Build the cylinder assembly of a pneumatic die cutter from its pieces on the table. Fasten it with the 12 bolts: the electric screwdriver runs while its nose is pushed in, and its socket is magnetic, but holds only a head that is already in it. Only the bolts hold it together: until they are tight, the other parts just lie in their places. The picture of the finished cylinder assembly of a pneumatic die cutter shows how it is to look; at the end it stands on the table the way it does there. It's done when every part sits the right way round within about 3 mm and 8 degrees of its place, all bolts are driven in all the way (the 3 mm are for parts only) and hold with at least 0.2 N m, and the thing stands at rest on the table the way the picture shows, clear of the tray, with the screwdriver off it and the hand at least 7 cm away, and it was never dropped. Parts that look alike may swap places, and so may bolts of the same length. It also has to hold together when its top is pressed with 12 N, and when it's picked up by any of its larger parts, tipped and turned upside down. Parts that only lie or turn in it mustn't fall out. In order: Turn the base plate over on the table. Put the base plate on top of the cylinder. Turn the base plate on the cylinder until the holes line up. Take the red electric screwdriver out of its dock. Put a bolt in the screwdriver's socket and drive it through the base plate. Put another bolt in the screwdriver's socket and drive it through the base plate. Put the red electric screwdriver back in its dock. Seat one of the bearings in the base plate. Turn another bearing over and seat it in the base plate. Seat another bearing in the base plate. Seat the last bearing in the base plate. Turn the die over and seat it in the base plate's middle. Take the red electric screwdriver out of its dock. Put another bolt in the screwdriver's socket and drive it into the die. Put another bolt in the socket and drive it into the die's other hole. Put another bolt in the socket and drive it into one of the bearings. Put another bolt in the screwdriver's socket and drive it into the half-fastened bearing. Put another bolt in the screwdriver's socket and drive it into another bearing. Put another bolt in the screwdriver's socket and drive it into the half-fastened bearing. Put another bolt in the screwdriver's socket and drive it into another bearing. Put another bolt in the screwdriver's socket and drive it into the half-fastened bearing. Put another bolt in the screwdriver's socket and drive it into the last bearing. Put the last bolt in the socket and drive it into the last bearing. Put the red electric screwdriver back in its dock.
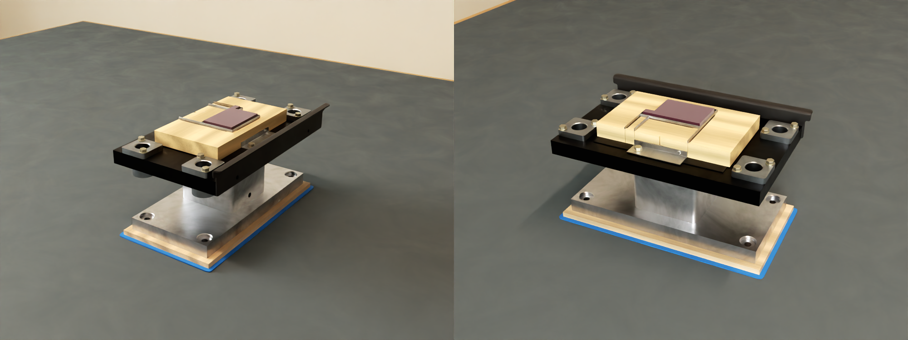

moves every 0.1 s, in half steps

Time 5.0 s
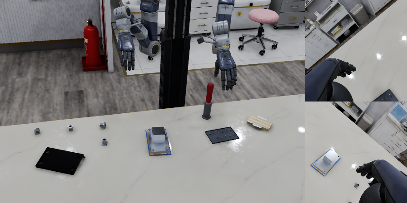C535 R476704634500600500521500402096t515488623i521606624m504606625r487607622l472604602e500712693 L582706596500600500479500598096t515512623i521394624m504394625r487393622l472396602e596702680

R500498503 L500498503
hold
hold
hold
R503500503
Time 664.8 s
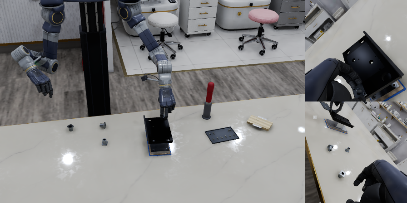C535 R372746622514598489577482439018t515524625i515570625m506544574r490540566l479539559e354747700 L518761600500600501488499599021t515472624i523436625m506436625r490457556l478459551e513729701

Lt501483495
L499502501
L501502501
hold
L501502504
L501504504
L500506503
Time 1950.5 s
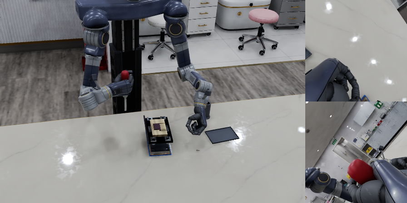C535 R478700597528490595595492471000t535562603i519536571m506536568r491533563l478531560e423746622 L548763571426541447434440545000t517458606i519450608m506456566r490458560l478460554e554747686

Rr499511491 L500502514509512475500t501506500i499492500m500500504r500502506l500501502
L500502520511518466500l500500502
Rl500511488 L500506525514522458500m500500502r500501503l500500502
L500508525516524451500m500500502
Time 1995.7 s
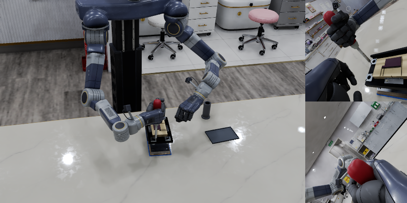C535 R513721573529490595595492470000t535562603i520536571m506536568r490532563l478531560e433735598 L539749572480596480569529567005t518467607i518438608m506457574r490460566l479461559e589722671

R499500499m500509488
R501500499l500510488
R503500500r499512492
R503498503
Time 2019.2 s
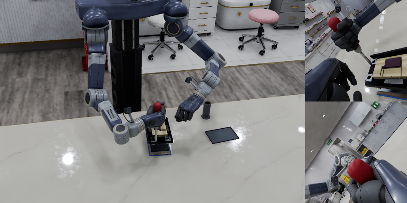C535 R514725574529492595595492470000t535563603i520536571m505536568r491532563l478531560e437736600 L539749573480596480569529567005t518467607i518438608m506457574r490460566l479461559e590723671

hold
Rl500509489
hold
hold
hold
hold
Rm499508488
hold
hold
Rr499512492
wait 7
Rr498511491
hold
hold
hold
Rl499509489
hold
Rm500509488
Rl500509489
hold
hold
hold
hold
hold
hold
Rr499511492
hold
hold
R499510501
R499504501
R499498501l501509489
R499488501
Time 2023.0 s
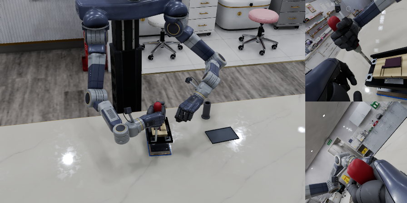C535 R514725574529492595595492470000t535563603i520536571m505536568r491532563l478531560e437736600 L539749572480596480569529567005t518467607i518438608m506457574r490460566l479461559e590723671

R499478501r499511491
R497462503
R497448506
R499444507
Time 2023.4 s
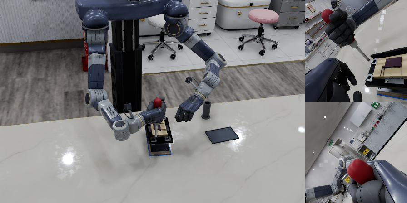C535 R514718574529490595595492471000t535563603i520536571m505536568r491532563l478531560e437736600 L539749572480596480569528567005t518467607i518438608m506457574r490460566l479461559e590723671

R500444506
R499456501
R499472501
R499486501
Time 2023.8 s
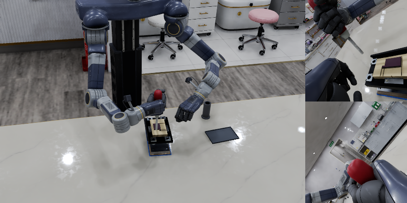C535 R514709574529489595595492470000t535563603i520536571m505536568r491532563l478531560e437735599 L539749572480596480569528567005t518467607i518438608m506457574r490460566l479461559e590723671

hold
R497498503
Rl500509489
hold
hold
Ri503509484
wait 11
Rr499512492
hold
hold
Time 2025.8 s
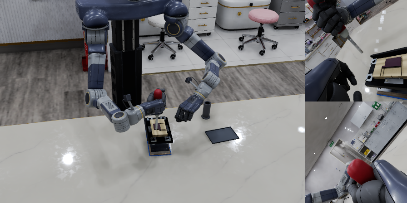C535 R514708574529489595595492470000t535563603i520536571m505536568r491533563l478531560e437735599 L539749572480596480569528567005t518467607i518438608m506457574r490460566l479461559e590723671

hold
hold
hold
hold
Ri503510485
hold
Rr498511491
hold
hold
hold
Rm501509488
hold
hold
hold
Rm500509488
hold
Rr499511492
hold
Rm499509488
hold
hold
hold
hold
hold
hold
hold
Rr499511491
Ri502510485
hold
Rm500509488
hold
hold
hold
hold
hold
hold
hold
hold
hold
hold
hold
Rl499508488
Ri503509485
hold
Rl500509489
hold
Rr499512492l501508489
hold
hold
hold
Rm501509488
hold
hold
hold
Rm500509488
hold
Rl501508489
hold
Rm499509488
Rr499511491l500511488
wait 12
Rm500509488r498511492
hold
hold
hold
Rl499511489
hold
hold
hold
hold
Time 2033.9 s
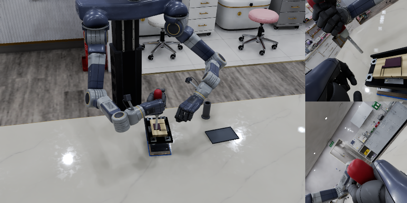C535 R514708574529489595595492470000t535563603i520536571m505536568r490532563l478531560e437735599 L539749572480596480569528567005t518467607i518438608m506457574r490460566l479461559e590723671

R499494501r499511491l499510488
R500490500
R500484500
R499482501
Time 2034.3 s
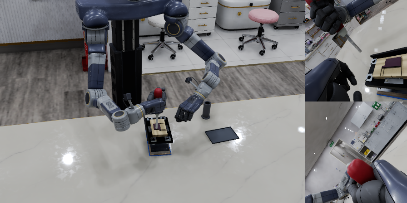C535 R514706574529489595595492470000t535563603i520536571m505536568r491532563l478531560e437735598 L539749572480596480569528567005t518467607i518438608m506457574r490460566l479461559e590723671

R499480501
R499482501
R497486503
hold
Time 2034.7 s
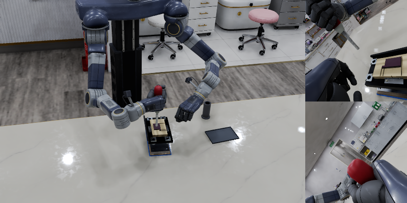C535 R514703574529489595595492470000t535563603i520536571m505536568r491532563l478531560e437734597 L539749572480596480569529567005t518467607i518438608m506457574r490460566l479461559e590723671

Rl500511488
hold
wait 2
Rr499512492 B498502500
B494508500
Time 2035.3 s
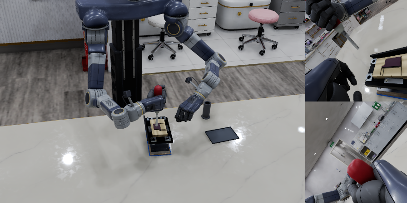C535 R514703574529489595595492470000t535563603i520536571m505536568r491533563l478531560e437734598 L539749573480596480569528567005t518467607i518438608m506457574r490460566l479461559e590723671

B489516500
B483524500
L506498508499500501500 B477531500
B473538500
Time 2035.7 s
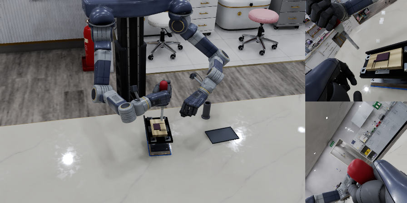C535 R521703586529489595595492470000t535563603i520536571m505536568r491533563l478531560e444734608 L547749585480596480569529567005t518467607i518438608m506457574r490460566l479461559e596723682

Rr499511491 B469543499
B466548499
B463551500
L500498503 B461554500
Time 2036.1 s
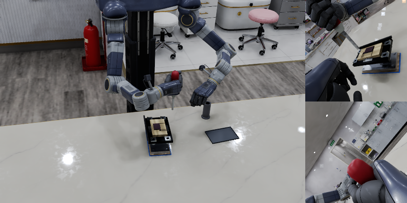C535 R535703608529489595595492470000t535563603i520536571m505536568r491532563l478531560e457734629 L561749607479596480569529567005t518467607i518438608m506457574r490460566l479461559e609723703

B460555499
B460555499
B460554500
B462552500
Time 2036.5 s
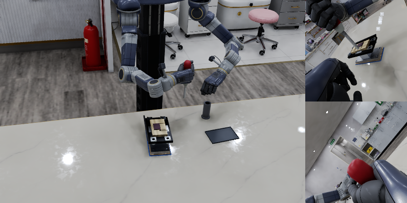C535 R551703634529489595595492470000t535563603i520536571m505536568r491532563l478531560e473734655 L576749632479596480569529566005t518467607i518438608m506457574r490460566l479461559e625723728

B465549500
B468544500
Ri502510485 B472539499
R496498499 B477533499
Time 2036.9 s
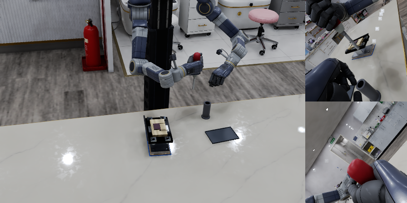C535 R563703653529489595595492470000t535563603i520536571m505536568r491532563l478531560e486734675 L589749652479596480569529566005t518467607i518438608m506457574r490460566l479461559e638723748

B481526500
B486518500
B492510500
hold
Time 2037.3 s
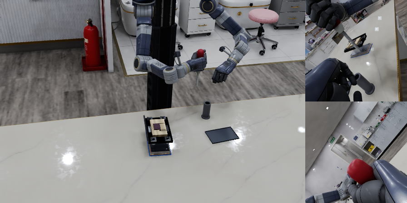C535 R568703661529489595595492470000t535563603i519536571m505536568r491532563l478531560e491734684 L593749659479596480569529566005t518467607i518438608m506457574r490460566l479461559e644723757

hold
hold
Rm501509488
Rl499510487
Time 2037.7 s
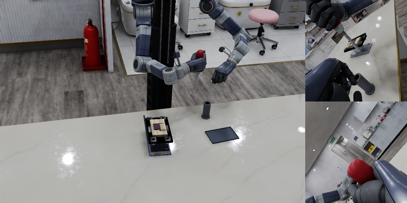C535 R567703660529489595595492470000t535563603i519536571m506536568r491532563l478531560e491734684 L593749658479596480569529566005t518467607i518438608m506457574r490460566l479461559e644723757

hold
hold
Rm500509488
hold
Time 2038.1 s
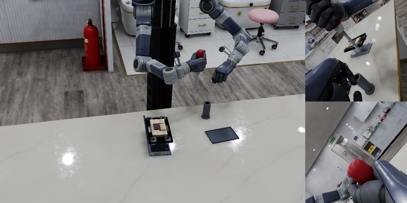C535 R568703660529489595595492470000t535563603i519536571m506536568r491532563l478531560e491734684 L593749659479596480569529566005t518467607i518438608m506457574r490460566l479461559e644723757

Rl500511488
hold
hold
Ri503509485m499509488
hold
hold
hold
hold
hold
hold
hold
Rm500509488
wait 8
Rr498512492
hold
hold
hold
hold
hold
Rl500511489
hold
hold
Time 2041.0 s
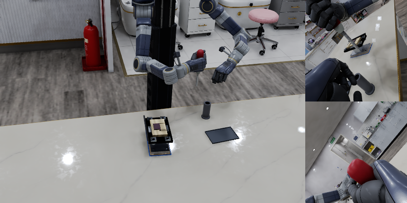C535 R568703660529489595595492470000t535563603i520536571m505536568r490533563l478532560e491734684 L593749659479596480569529566005t518467607i518438608m506457574r490460566l479461559e644723757

R499498501r499511491 L499498501500498500500
R504502499499506501500 L497498503500492500500
R510506493497514500500 L499498504500484500500
R520510486499524499500 L499496504501474499500
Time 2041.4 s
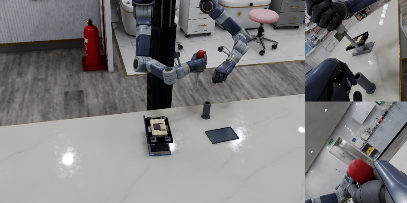C535 R569704659534490594593492465000t535563603i520536571m505536568r491532563l478532560e491735685 L593749659481596479565529571005t518467607i518438608m506457574r490460566l479461559e643724759

R527516479500534500500 L497496506501464499500
R534522475500544500500 L496496507501456499500
R538524470497550500500l499510488 L497494506501450499500
R541526470497554500500 L497492506501446499500
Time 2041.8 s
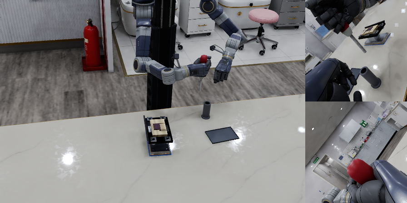C535 R577709652560489579579492439000t535563603i520536571m505536568r491532563l478531560e491740694 L593749660489596475540527588005t518467607i518438608m506457574r490460566l479461559e639729763

R542528469500554500500 L499492504501444499500
R544528470500554500500 L499494504501448499500
R542528472497552500500 L499494504501456499500
R538524476499546501500 L500496503501470499500
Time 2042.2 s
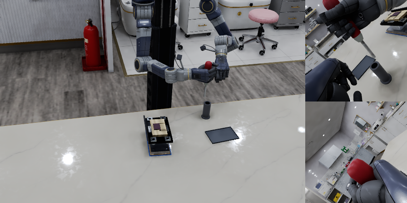C535 R588715644586489550549491413000t535563603i520536571m505536568r491532563l478531560e492745705 L593747660498597474504526596005t518467607i518438608m506457574r490460566l479461559e627738762

R531518480500540500500 L500498503501482499500
R521512487500528500500 L500498503
R511506494499518501500 L499498501499498499500
R504500499m501509488
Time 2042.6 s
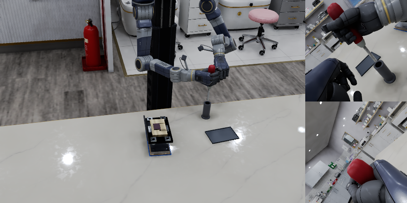C535 R593719639595489530529491405000t535563603i520536571m505536568r491532563l478531560e493747710 L593747660501597474496526597005t518467607i518438608m506457574r490460566l479461559e625739761

L497498503500500500500
Rr499512492
hold
Rm500509488
L500500503
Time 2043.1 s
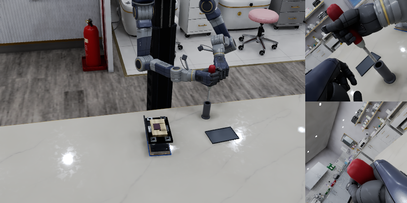C535 R593719639595489529529491405000t535563603i520536571m506536568r491533563l478531560e493747711 L593747660501597474496526597005t518467607i518438608m506457574r490460566l479461559e625739761

hold
Rl500511488
hold
hold
Rr499511491
L499498501
Rm499509488
hold
hold
hold
hold
hold
hold
Rm500509488
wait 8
Rl499510487
hold
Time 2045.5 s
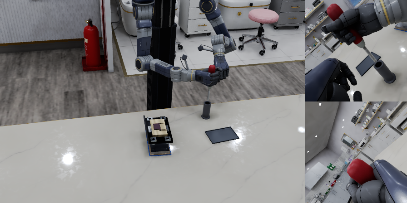C535 R593719639595489530529491405000t535563603i520536571m505536568r491532563l478531560e493747711 L593747660501597474496526597005t518467607i518438608m506457574r490460566l479461559e625739761

hold
R499502501
R499504501m501509488
R500506503i502510485l500511488
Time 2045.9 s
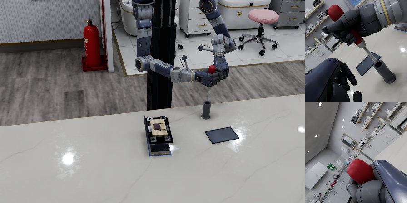C535 R593720639595489529529491405000t535563603i520536571m505536568r491532563l478531560e493747711 L593747660501597474496526597005t518467607i518438608m506457574r490460566l479461559e625739761

R500508503
R500508503r499512492
R500508503
R500508503
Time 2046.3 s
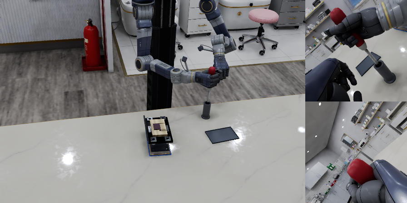C535 R594722639595489529529491405000t535563603i520536571m506536568r491532563l478531560e493747711 L593747660501597474496526597005t518467607i518438608m506457574r490460566l479461559e625739761

R499510501m500509488
R499508501
R500508503
R500508503
